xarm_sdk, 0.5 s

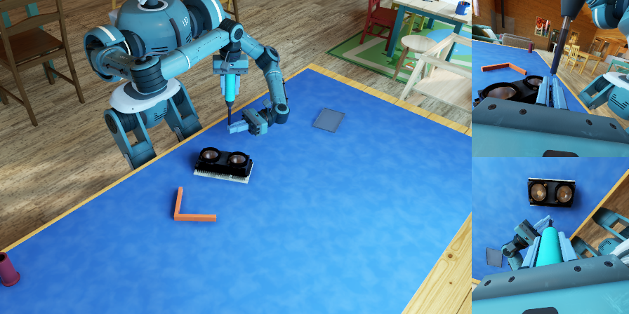R 371 24 277, 0 -1 -100, -69 -73 0, 33. L 372 29 115, -33 -94 0, -94 33 0, 6. Base. Camera 1231 -883 1056, -51 56 -65, 73 68 2
right.set_servo_cartesian([371.2, 23.6, 277.1, 179.7, -0.5, -43.5])
right.set_gripper_position(256)
left.set_servo_cartesian([372.1, 29.0, 115.3, 145.0, -89.8, -74.1])
left.set_gripper_position(46)
base.move(0.0, 0.0, 0.0)

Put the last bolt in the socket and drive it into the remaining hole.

right.set_servo_cartesian([371.1, 23.6, 278.5, 179.8, -0.5, -43.5])
right.set_gripper_position(0)
left.set_servo_cartesian([372.1, 29.0, 115.4, 153.3, -89.8, -82.4])
left.set_gripper_position(62)
base.move(0.0, -0.2, 0.0)
